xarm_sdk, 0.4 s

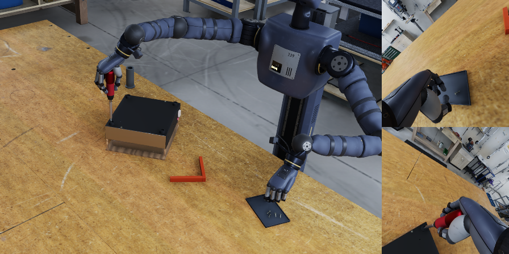R 739 -354 273, -4 -1 -100, 90 -44 -4, 21, tips 15 26 124, 24 63 125, 6 63 125, -10 43 56, -22 42 51. L 552 289 28, -1 -1 -100, -100 -1 1, 2, tips 17 -35 106, 18 -60 108, 6 -43 74, -10 -40 66, -21 -39 60. Base. Camera 1741 876 1152, -64 -53 -55, -67 74 6
right.set_servo_cartesian([739.2, -354.2, 272.9, -178.0, 1.5, 63.8])
right.set_gripper_position(190)
right.move_thumb(15.1, 26.3, 124.1)
right.move_index(24.1, 62.9, 125.3)
right.move_middle(5.9, 62.5, 124.9)
right.move_ring(-9.9, 42.7, 56.2)
right.move_little(-21.7, 41.8, 51.1)
left.set_servo_cartesian([552.0, 289.2, 28.1, 179.7, -0.4, -89.5])
left.set_gripper_position(19)
left.move_thumb(17.3, -34.6, 106.1)
left.move_index(18.1, -60.2, 108.1)
left.move_middle(6.5, -43.3, 74.5)
left.move_ring(-9.9, -40.0, 65.7)
left.move_little(-21.4, -39.2, 59.7)
base.move(0.0, 0.0, 0.0)

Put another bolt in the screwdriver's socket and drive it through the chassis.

right.set_servo_cartesian([737.1, -353.0, 264.8, -178.0, 1.5, 63.8])
right.set_gripper_position(53)
right.move_thumb(18.7, 48.4, 117.0)
right.move_index(21.9, 49.2, 120.4)
right.move_middle(6.3, 56.3, 122.7)
right.move_ring(-10.0, 42.1, 56.3)
right.move_little(-21.1, 41.0, 51.7)
left.set_servo_cartesian([551.8, 289.3, 28.3, 179.7, -0.4, -89.5])
left.set_gripper_position(21)
left.move_thumb(17.3, -34.7, 106.1)
left.move_index(18.1, -60.0, 108.1)
left.move_middle(6.5, -43.4, 74.7)
left.move_ring(-9.9, -40.0, 65.8)
left.move_little(-21.2, -39.2, 59.8)
base.move(0.1, 0.0, 0.0)
